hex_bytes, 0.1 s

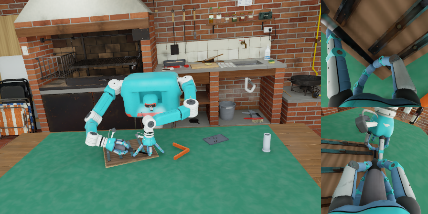R -258 715 1315, 92 39 4, -17 48 -86, 23, tips 0 -17 123, 17 0 123, 0 19 122, -19 0 123. L -128 770 1319, -9 100 -2, -27 0 96, 0, tips 0 5 110, 91 0 113, 0 -6 110, -91 0 113. Base. Camera 1543, -2 33 94, 100 7 0

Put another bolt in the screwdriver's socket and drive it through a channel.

7FF8087CC800800800F07800800800800800800800800800800800800800800800800800800FFF800800800800800800800800800800800800800800800
